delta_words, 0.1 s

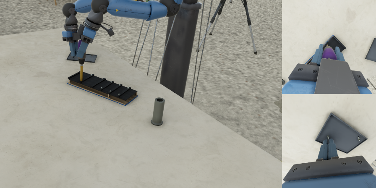R -286 705 1666, 14 98 -17, 76 1 65, 6. L -208 569 1363, -35 94 -4, -9 1 100, 37. Base. Camera 735, 5 48 88, 100 -9 0

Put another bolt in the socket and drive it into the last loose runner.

R left 1 near 1 cw 1 open 10 L down 5 tipaway 0 close 10 B500500500
